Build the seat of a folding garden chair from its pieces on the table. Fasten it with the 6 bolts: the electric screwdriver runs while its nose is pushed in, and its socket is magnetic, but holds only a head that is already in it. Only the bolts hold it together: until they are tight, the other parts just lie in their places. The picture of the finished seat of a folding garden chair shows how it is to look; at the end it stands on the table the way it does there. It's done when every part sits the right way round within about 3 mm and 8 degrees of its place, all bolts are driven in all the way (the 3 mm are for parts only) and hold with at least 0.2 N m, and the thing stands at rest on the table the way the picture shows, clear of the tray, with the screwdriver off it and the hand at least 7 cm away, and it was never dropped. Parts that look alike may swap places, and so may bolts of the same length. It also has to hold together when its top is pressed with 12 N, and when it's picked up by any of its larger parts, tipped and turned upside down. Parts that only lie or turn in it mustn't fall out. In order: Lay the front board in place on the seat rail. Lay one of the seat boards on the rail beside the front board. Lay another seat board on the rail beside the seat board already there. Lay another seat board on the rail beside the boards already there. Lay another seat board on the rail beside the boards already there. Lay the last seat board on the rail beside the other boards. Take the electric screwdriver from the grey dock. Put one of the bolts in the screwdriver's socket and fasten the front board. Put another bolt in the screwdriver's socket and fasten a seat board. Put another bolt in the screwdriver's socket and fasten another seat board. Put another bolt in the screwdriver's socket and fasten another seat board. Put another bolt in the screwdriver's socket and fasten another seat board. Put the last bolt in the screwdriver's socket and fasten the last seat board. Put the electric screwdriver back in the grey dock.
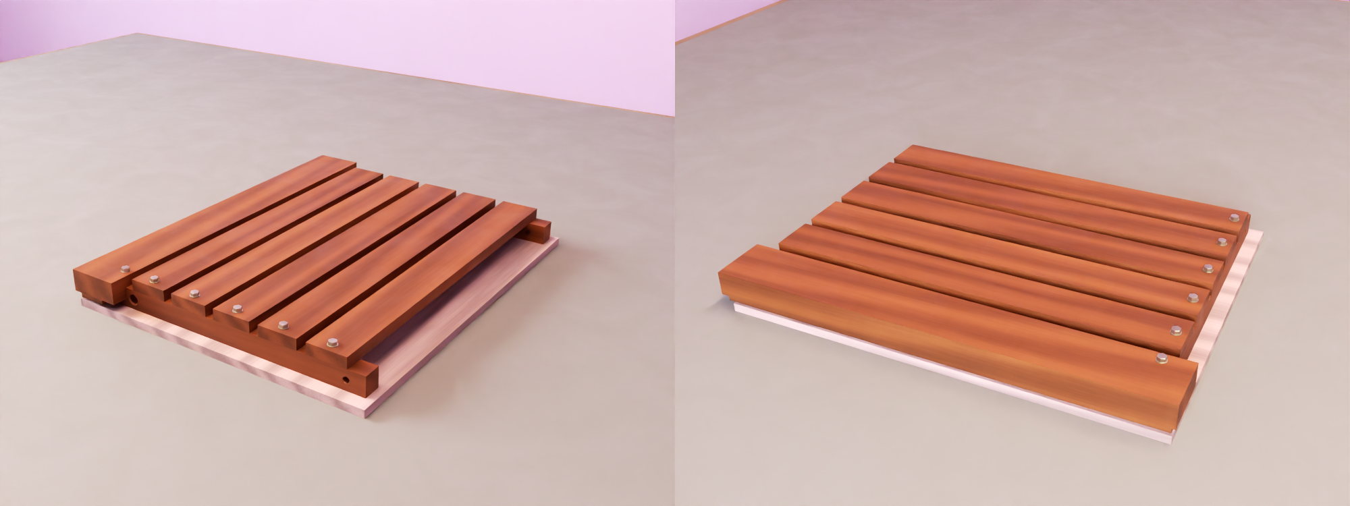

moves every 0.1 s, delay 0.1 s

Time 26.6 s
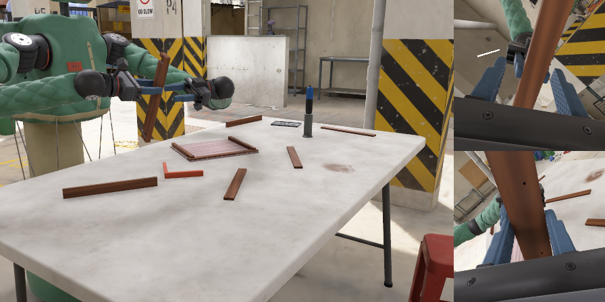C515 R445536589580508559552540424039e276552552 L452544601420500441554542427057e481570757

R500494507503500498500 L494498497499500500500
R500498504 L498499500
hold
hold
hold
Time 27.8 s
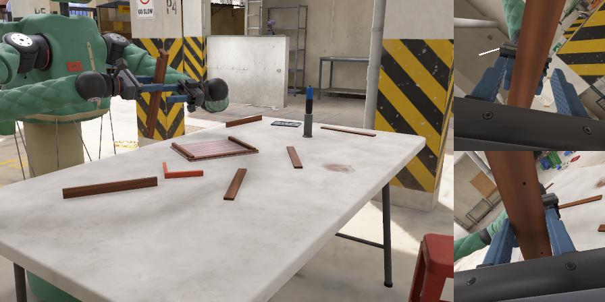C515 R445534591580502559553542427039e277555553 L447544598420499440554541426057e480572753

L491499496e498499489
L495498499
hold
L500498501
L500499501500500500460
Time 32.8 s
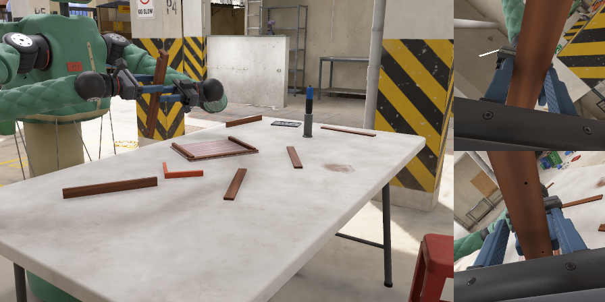C515 R444534591580502560553542427054e276555553 L443544595419499441553541426039e479572750

R480502487497500503472 L502500504501500497500
R477509483494500506500 L507503509502500493500
R476516482490500510500 L512507514503500488500
R477522483487499514500 L518513520504501482500e515471513
R478526483484499518500 L522516525506502478500
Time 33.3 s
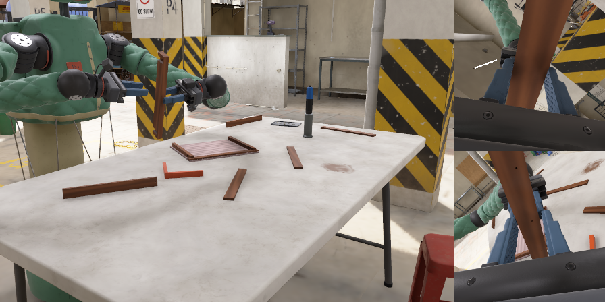C515 R433540583579518559549540422026e266548552 L447547599420512441558537428039e482567753

R480529484482499519500 L524517527507503476500
R479531483482499520500 L526519526507503475500e514463512
R479532483483498520500 L527519526507504476500
R479532483482498520500 L528520527508504476500
R479532483482498520500e511489496 L527522528508505476500e508469507
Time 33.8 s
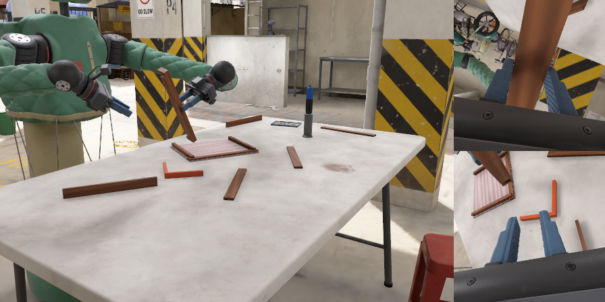C515 R422556573564559549539529413026e261534550 L460557612431552450566518427039e491548764

R478532482482498520500 L528522529509506475500
R477532482483498521500 L527523530509507476500
R478533482483497520500 L527523529510507477500
R478533481483497521500 L529524529510508477500e503477500
R478532481484497521500 L528522529511508477500
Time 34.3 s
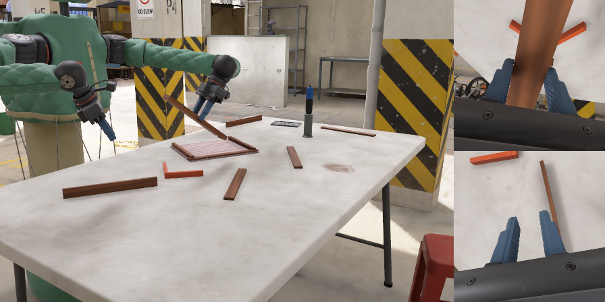C515 R411574563535590527535514407026e264529549 L474570627456584468562502421039e494533770

R479531483484497520500 L528522529511508477500
R480532484485497519500 L528522529512509478500
R483530487488497516500 L527523527512509480500e501486493
R487526491492498512500e518507498 L524524524511507483500
R492520496495499507500 L518522519508506487500
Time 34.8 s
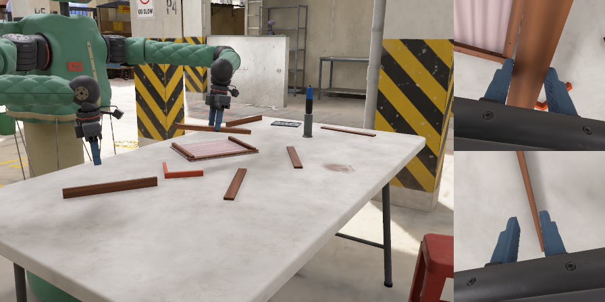C515 R401591554504600504537502407026e272530548 L489583641489599492549498413039e496522772

R496512499497499503500 L513519514506504490500
R498507502 L506517508503502494500
R500501502 L501511503501501498500
L499505501
L500500501500500500500
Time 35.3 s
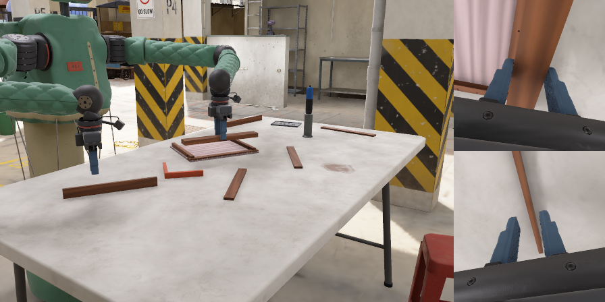C515 R400597553499600500538501407026e274531548 L493593645501600500544500410039e496522771

L500498501
hold
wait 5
L500500503
L501504507
L502510513
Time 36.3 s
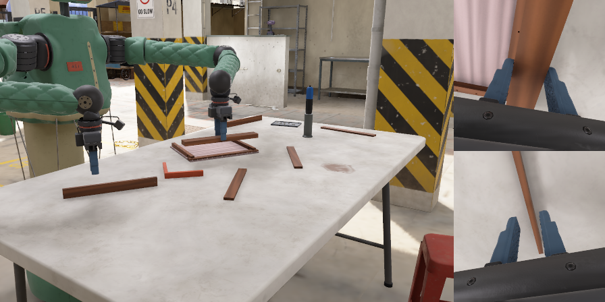C515 R400597553499600501538501407026e274531548 L493593646501600500544500410039e495522771

L504517519
L505521521499501499500
L504520517
L502517512
L501512506e499506496
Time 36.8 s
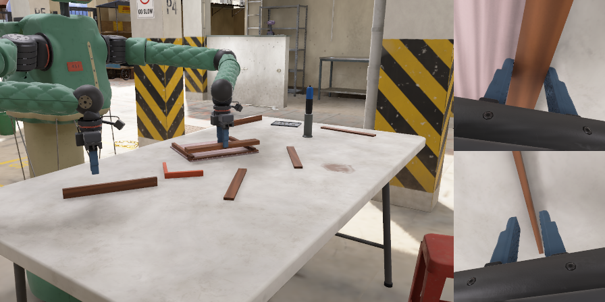C515 R400597553499600500538501407026e274531548 L495603654502600499543498410039e495527779

L501508503
L500503501
hold
hold
hold
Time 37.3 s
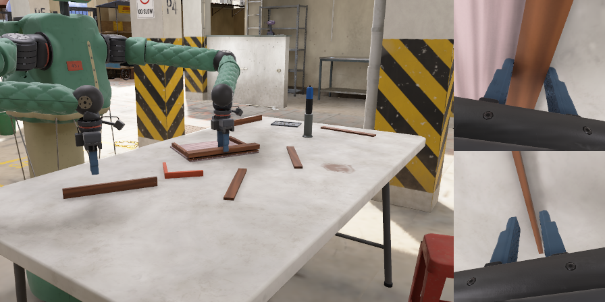C515 R400597553499600501538501407026e274531548 L496607655502600499543499410039e495528779

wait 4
L500499502
L500501502
L500502501
L500503501
L500502501500499500500
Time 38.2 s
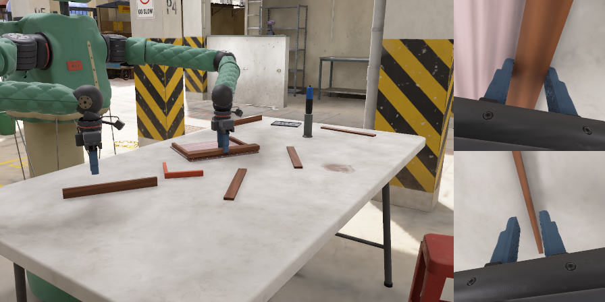C515 R400597553499600501538501407026e274531548 L496608655501600499543499410039e495528780

hold
L500501501
hold
hold
hold
hold
hold
hold
L500500501500500500500
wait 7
L499499501500500500514
L499499501500500500509
hold
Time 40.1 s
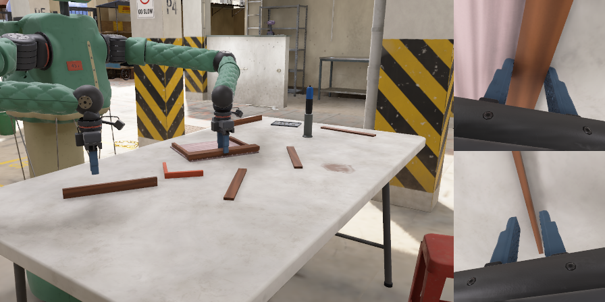C515 R400597553499600501538501407026e274531548 L496608655501600500543499410039e495529779

L500498501
hold
hold
hold
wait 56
R500501501 L499495501
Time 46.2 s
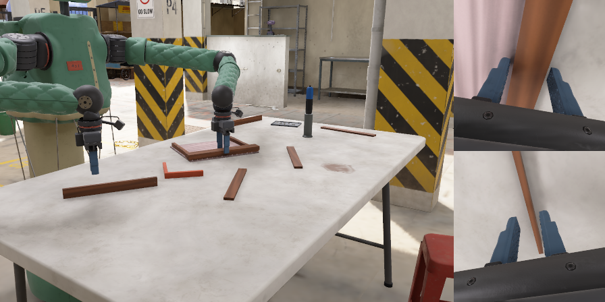C515 R400597553499600501538501407026e274531548 L496608655501600500543499410048e495529779

R500506501 L499488502
R500513501 L500480502
R499519501 L500473501
R499521501 L499475501
R500520502 L499484501
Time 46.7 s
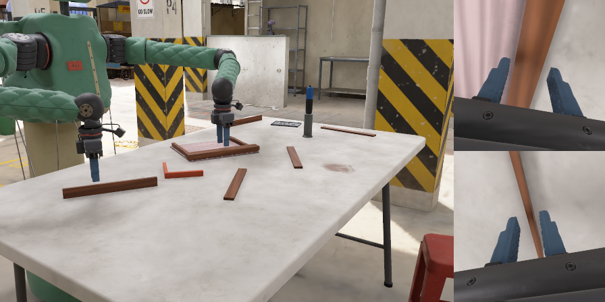C515 R400604553499600501538501407026e274533548 L496600655501600500543499410048e495526780

R501515502 L500493501
R500510502
R500505501
hold
R500499501
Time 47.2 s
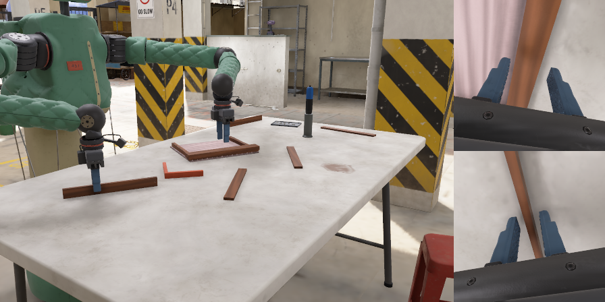C515 R400611553499600501538501407026e275536548 L496597655501600500543499410048e496524780

R499498501500500501474
hold
R500498501
hold
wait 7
R500496501 L498496499500499501500e500499492
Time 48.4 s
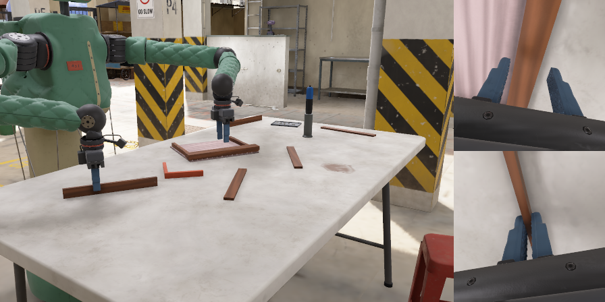C515 R400611553498600501538501408007e275536548 L496597655501600500543499410048e496524780

R499490501 L496493496500497502500
R500482502499499499500 L493487489501495505500
R503474505499498498500 L489481482502492508500
R510469510498495496500 L485473475504488510500
R518465515496491493500 L481469469505486513500e497497457
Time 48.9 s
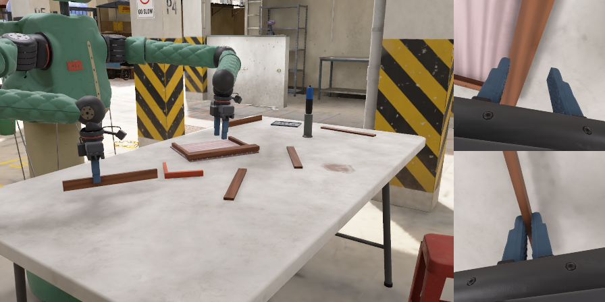C515 R401603554500600500540500408007e275534548 L492591648492600502552505415048e496523775

R525465520494488490500e513495497 L479467466506485514500
R531469525493485488500 L478468466507485514500
R536471529492483486500 L478468465507485513500
R538474530490483486500 L479469466508485513500e490498451
R539474530489483486500 L479469465509486513500
